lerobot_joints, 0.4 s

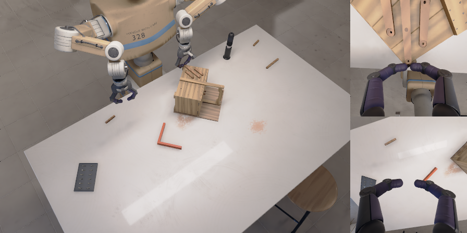R joints 139 38 -128 104 -76 33 74, 388 -326 1010, 0 1 -100, 28 96 1, 22, tips 0 -19 130, 0 19 131. L joints 121 7 -108 119 -63 17 -62, 301 97 919, 2 0 -100, 11 -99 0, 4, tips 0 11 129, 0 -10 130. Torso joints 450. Base. Camera 1191 -621 2135, -44 33 -84, 59 81 0
{"right_j1.pos": 139.3, "right_j2.pos": 38.1, "right_j3.pos": -128.1, "right_j4.pos": 103.7, "right_j5.pos": -75.9, "right_j6.pos": 33.4, "right_j7.pos": 73.7, "right_grip.pos": 17, "right_thumb_x.pos": 0.0, "right_thumb_y.pos": -19.5, "right_thumb_z.pos": 129.8, "right_index_x.pos": 0.0, "right_index_y.pos": 19.0, "right_index_z.pos": 130.7, "left_j1.pos": 121.3, "left_j2.pos": 7.2, "left_j3.pos": -108.4, "left_j4.pos": 119.4, "left_j5.pos": -63.4, "left_j6.pos": 17.1, "left_j7.pos": -62.2, "left_grip.pos": 3, "left_thumb_x.pos": 0.0, "left_thumb_y.pos": 11.0, "left_thumb_z.pos": 129.3, "left_index_x.pos": 0.0, "left_index_y.pos": -9.9, "left_index_z.pos": 129.9, "t1.pos": 450.1, "forward.pos": 0.0, "left.pos": 0.0, "turn_left.pos": 0.0}

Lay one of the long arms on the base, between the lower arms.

{"right_j1.pos": 139.3, "right_j2.pos": 38.2, "right_j3.pos": -128.1, "right_j4.pos": 103.8, "right_j5.pos": -75.9, "right_j6.pos": 33.3, "right_j7.pos": 73.8, "right_grip.pos": 18, "right_thumb_x.pos": 0.0, "right_thumb_y.pos": -20.1, "right_thumb_z.pos": 129.7, "right_index_x.pos": 0.0, "right_index_y.pos": 19.2, "right_index_z.pos": 130.8, "left_j1.pos": 121.0, "left_j2.pos": 7.5, "left_j3.pos": -109.4, "left_j4.pos": 116.9, "left_j5.pos": -63.6, "left_j6.pos": 17.6, "left_j7.pos": -65.0, "left_grip.pos": 0, "left_thumb_x.pos": 0.0, "left_thumb_y.pos": 7.8, "left_thumb_z.pos": 127.3, "left_index_x.pos": 0.0, "left_index_y.pos": -2.3, "left_index_z.pos": 126.7, "t1.pos": 450.1, "forward.pos": 0.0, "left.pos": 0.0, "turn_left.pos": 0.0}
